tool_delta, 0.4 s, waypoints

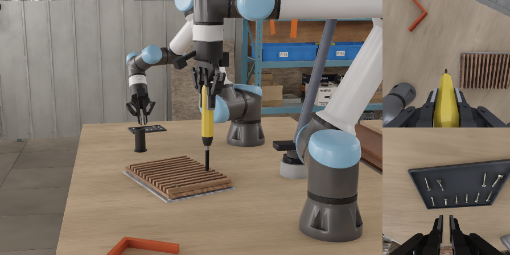R -209 482 2219, 14 86 -50, 97 -1 26, 12. L 40 242 1352, -1 100 1, -50 -1 87, 29. Camera 539, 0 23 97, 100 0 0

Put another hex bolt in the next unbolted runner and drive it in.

R526500504498487496500 L500500499500500500490
